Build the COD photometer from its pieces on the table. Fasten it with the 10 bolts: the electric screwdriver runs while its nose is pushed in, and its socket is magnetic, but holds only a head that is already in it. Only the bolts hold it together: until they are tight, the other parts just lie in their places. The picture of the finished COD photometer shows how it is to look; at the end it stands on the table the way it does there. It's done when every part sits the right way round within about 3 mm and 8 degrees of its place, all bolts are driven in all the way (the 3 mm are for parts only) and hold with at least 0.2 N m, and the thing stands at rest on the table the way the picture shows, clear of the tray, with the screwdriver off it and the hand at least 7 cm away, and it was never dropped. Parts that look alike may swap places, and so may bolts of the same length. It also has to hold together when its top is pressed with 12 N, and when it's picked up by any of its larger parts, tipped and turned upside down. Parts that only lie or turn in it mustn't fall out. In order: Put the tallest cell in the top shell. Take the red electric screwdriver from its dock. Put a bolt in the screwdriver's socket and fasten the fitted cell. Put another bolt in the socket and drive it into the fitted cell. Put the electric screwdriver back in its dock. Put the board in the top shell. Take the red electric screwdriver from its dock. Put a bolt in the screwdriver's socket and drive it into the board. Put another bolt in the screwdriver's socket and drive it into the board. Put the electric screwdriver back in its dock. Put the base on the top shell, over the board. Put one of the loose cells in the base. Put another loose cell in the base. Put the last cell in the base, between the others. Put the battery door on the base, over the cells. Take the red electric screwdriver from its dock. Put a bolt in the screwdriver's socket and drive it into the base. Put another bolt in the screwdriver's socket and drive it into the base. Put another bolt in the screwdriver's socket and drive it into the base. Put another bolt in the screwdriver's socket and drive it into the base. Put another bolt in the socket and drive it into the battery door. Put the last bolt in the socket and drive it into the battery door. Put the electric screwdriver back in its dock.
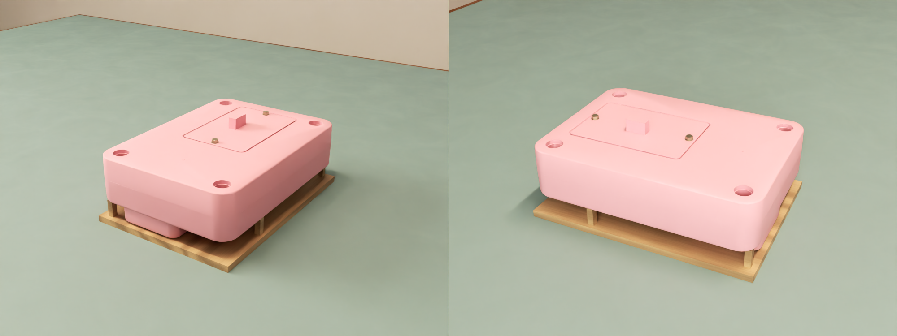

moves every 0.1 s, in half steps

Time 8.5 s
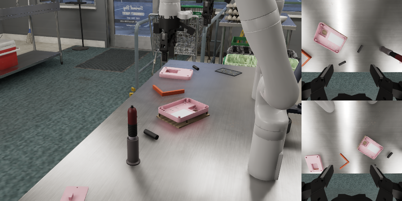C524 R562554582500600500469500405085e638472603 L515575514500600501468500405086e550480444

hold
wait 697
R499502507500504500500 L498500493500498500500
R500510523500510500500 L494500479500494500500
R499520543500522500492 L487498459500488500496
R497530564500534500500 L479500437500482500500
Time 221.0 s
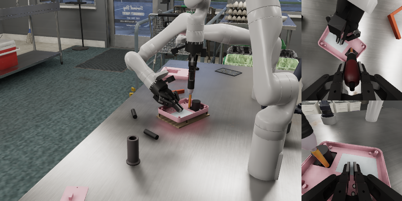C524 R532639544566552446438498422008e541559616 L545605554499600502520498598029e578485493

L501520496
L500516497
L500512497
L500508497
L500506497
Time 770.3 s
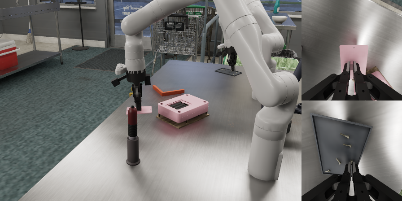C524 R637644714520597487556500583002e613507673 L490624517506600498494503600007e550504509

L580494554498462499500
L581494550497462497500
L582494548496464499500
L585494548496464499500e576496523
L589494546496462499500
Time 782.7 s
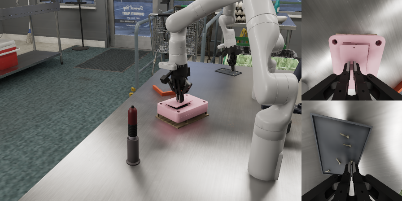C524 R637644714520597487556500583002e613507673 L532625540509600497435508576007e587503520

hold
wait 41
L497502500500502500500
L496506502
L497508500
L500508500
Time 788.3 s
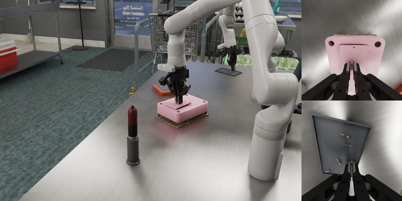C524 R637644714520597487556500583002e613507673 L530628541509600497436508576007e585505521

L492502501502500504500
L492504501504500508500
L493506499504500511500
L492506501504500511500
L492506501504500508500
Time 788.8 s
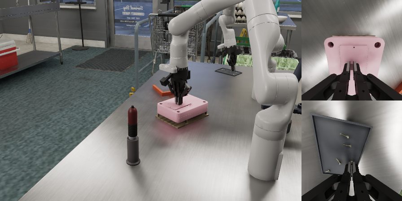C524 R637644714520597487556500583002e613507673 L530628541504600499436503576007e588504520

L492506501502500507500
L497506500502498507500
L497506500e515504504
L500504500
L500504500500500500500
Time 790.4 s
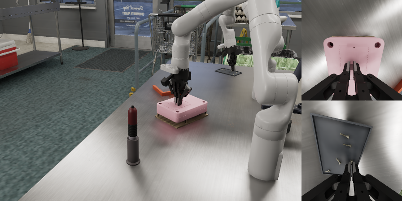C524 R637644714520597487556500583002e613507673 L530629541500600501436500576007e591504520

hold
hold
hold
hold
hold
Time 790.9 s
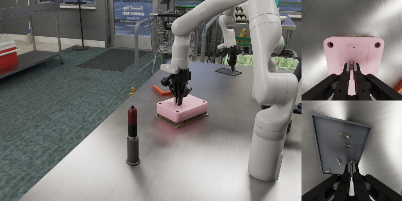C524 R637644714520597487556500583002e613507673 L530629541500600501436500576007e591504520

hold
hold
hold
hold
hold
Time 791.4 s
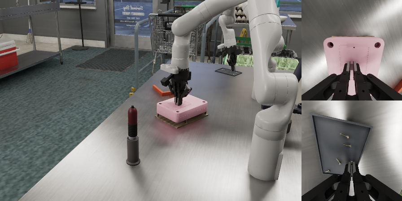C524 R637644714520597487556500583002e613507673 L530629541500600501436500577007e591504520

hold
hold
hold
hold
hold
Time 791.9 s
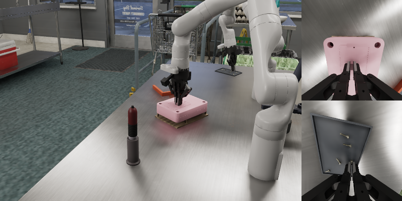C524 R637644714520597487556500583002e613507673 L530629541500600501436500577007e591504520

hold
L500504500500500500515
hold
hold
hold
hold
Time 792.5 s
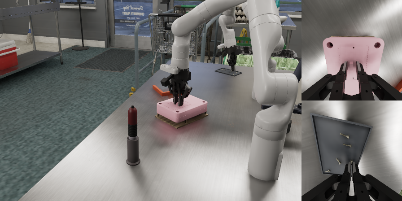C524 R637644714520597487556500583002e613507673 L530629541500600501436500577022e591504520

hold
L501494498
L501478498
L500466500
L499466502
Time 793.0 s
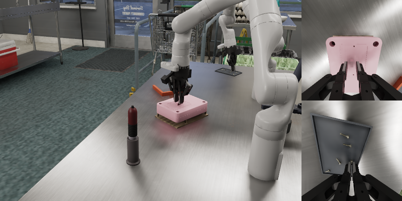C524 R637644714520597487556500583002e613507673 L530626541500600501436499577022e592502518

L500476500
hold
hold
hold
hold
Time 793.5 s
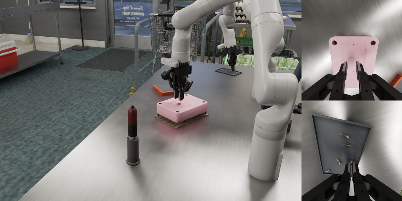C524 R637644714520597487556500583002e613507673 L530622541500600501436499577022e592500517

hold
hold
hold
hold
hold
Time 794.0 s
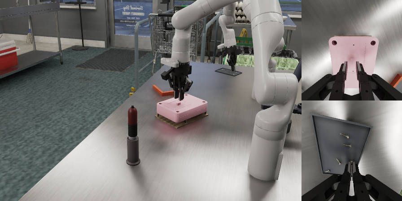C524 R637644714520597487556500583002e613507673 L530622541500600501436500577022e592500517

hold
hold
hold
hold
hold
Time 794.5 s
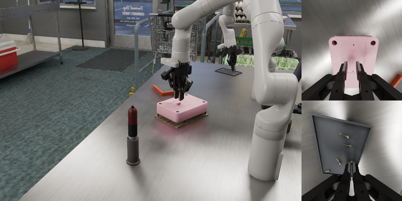C524 R637644714520597487556500583002e613507673 L530622541500600501436500577022e592500517

hold
hold
hold
hold
hold
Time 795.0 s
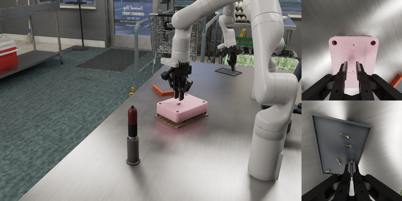C524 R637644714520597487556500583002e613507673 L530622541500600501436500577022e592500517

hold
hold
hold
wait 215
L497494495500502500505
L491482485500508500500
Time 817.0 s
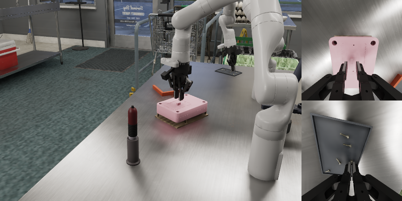C524 R637644714520597487556500583002e613507673 L530622540500600501436500577022e592500516

L483468471500516500500
L474454453500524500500
L465446438500532500506
L461442430500538500500
L459444423497540500505
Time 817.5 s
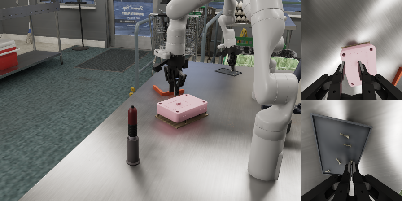C524 R637644714520597487556500583002e613507673 L523610527500600501456499590032e587490504

L459444420497542500500e475464439
L459448420500544500505
L459452423500544500500
L458458422497542500506e467472432
L456462418497544500500e460472422
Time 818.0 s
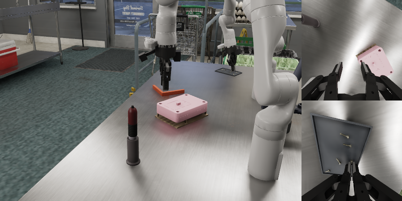C524 R637644714519597487556500583002e613507673 L512597507500600500494500600047e579481486

L452466413499546502506e457476416
L453470415500546500500e460482422
L454476420500544500503e463488434
L456482421500542500500e467492445
L458488425499540502500e469496452
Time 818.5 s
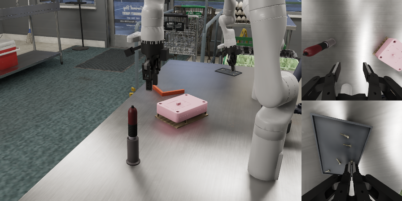C524 R637644714519597487556500583002e613507673 L500590485500600500535500594055e569477467

L459492426499540502500e470498455
L458494425500540500500e468500456
L459498423500538500500e466502460
L463506429500536500500e465504461
L466508437500534500500e469506465
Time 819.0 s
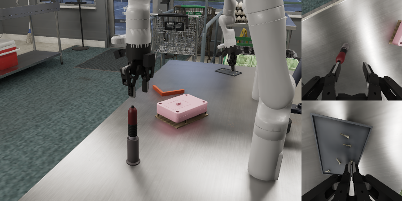C524 R637644714519597487556500583002e613507673 L489589465500600500566500575055e561477456

L476510453500524500500
L484506472500514500500
L492502488
L498502496499502502500
L500502500
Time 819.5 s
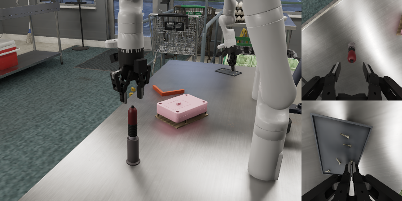C524 R637644714520597487556500583002e613507673 L485590458500600500575500566055e557478453

hold
hold
hold
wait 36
L502510501
L502526501
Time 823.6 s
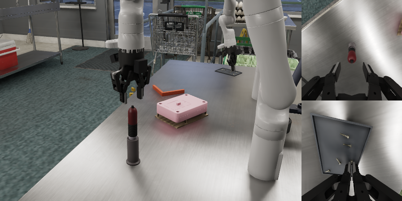C524 R637644714520597487556500583002e613507673 L485591458499600499575501566055e557478453

L502544501503500500500
L500556500
L501554498502500501500
L501542498
L500528497
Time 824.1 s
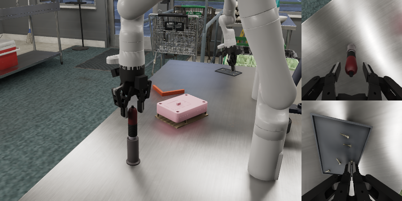C524 R637644714519597487556500583002e613507673 L486603458499600501575500566055e552480454

L500524500
L500520500
L500520500
L500514500
hold
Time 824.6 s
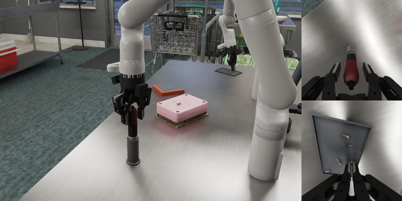C524 R637644714520597487556500583002e613507673 L486609458499600501575500566055e549481455

hold
L500500500502500501460
L500500500502500501460
L498500499500500500460
L500500500500500500461
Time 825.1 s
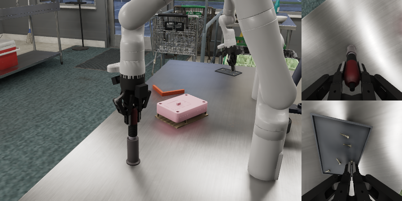C524 R637644714520597487556500583002e613507673 L486609458498600501575500566030e549481454

L500500500
L500500500500500500500
hold
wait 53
R498490499 L500488500
R498474499 L500472500
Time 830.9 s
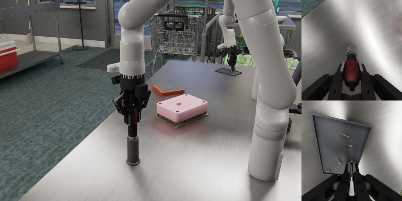C524 R637644713520597486556500583002e613507673 L486609458499600501575500566030e549481454

R483464492499494502500 L500448500
R465468477492486507500 L499430502
R440482457485476509500 L499420502
R423490446484470513500 L499420502
R413494435483464515500e486486479 L500422500
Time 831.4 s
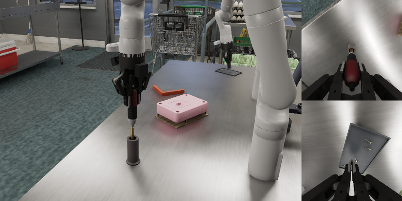C524 R625638705516597482542510590002e613501667 L486591458498600501575501566030e557478452

R413492432483464517500 L500422500
R414492431482464519500 L506430512
R414492431482464519500 L516446531504500498500
R415492426484464520500 L530470558507500498500
R418492426485464521500 L540492578508500496500
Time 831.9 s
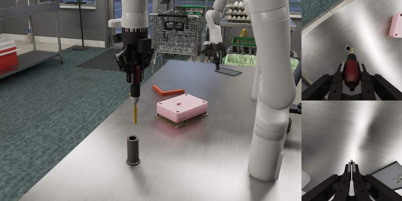C524 R602636687508596472507528596002e611498662 L489576464499600504575498566030e565475451

R424492423485464521500 L550504594509502495500
R426492420486464524500 L551504596511500496500
R429492417487466526500 L553502594513500497500
R433492415487466526500 L550502594511500496500
R435492412487466526500 L547504595512500494500
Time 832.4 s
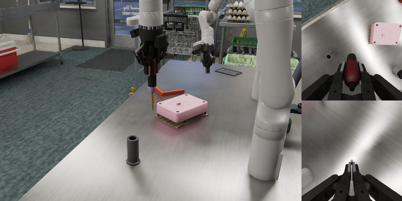C524 R583634666500592462469536588002e612496660 L502577489502599513575490566030e570474453

R439492410489464527500 L547502595512502494500
R443492408490466528500e501494493 L550504594511502496500
R449492404490466528500 L551504593511500496500
R451492404492468529500 L554506592511500496500
R454492404492468529500 L553504594513500497500
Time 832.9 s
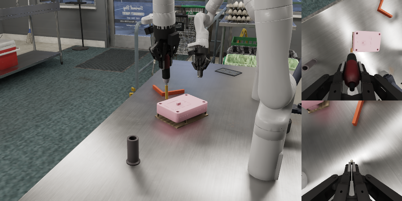C524 R568632641492588453435531569002e612495658 L515579514507597522574480564030e571474455

R458490402492468529500 L553504597513500497500
R459490398493470531500 L551504596513500497500
R462492397495470532500 L550504594511500496500
R462492397495470532500 L550504594512500494500
R467492404493474531500 L548502593514500496500
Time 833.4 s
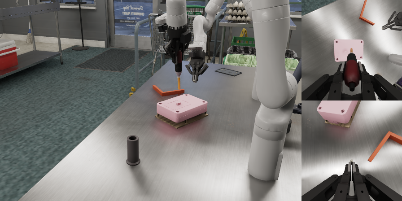C524 R557630614484582445412513545002e611497661 L529580539510594532574471561030e570475460

R472494413496476527500 L548504593513500497500
R479496434497482523500 L550502594513500497500
R484496453497488516500 L550504594511500496500
R490498477498494509500 L546504586511500496500
R496500492 L539504575510500498500
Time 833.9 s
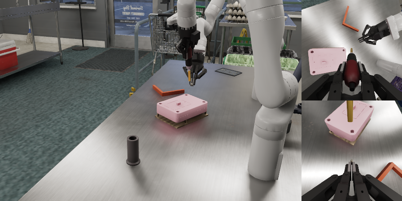C524 R552628598479577440405499531002e609501665 L542582563513590541573463558030e567477469

L526514557507500498500
L515530538
R500500500 L505538522503500500500
L505532517
L502520510
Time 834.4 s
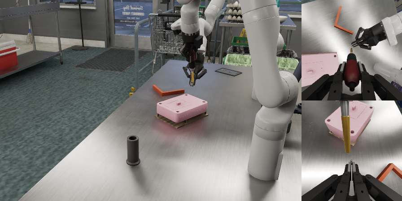C524 R552628598479577440405498531002e609501665 L546589573514589544572461557030e564480476

hold
hold
hold
hold
hold
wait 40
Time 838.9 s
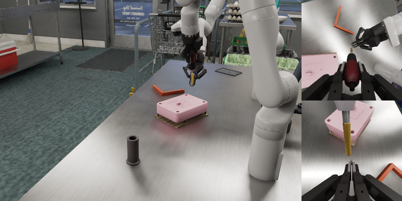C524 R552628598479577440405498531002e609501665 L546590574514589544572461557030e563481476

R503498497499498504500
R507494488500494513500
R508492483502490520500
R502490488505490522500
R498490493505490522500
